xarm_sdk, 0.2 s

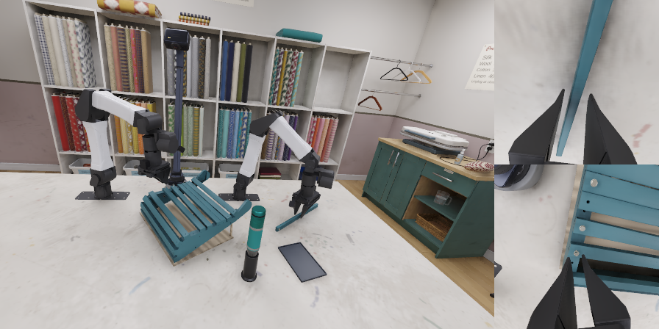R 152 -25 127, 3 6 -100, 57 82 7, 14. L 228 540 19, -11 13 -99, -82 -57 1, 30. Camera 990 135 556, -91 18 -37, 15 98 11
right.set_servo_cartesian([152.1, -24.7, 127.1, 176.2, -0.4, 145.3])
right.set_gripper_position(162)
left.set_servo_cartesian([227.7, 540.1, 19.2, 179.5, 9.8, -55.1])
left.set_gripper_position(337)

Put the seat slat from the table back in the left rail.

right.set_servo_cartesian([152.1, -24.8, 127.1, 176.4, -0.4, 145.3])
left.set_servo_cartesian([228.6, 541.5, 19.1, 179.7, 9.9, -55.1])
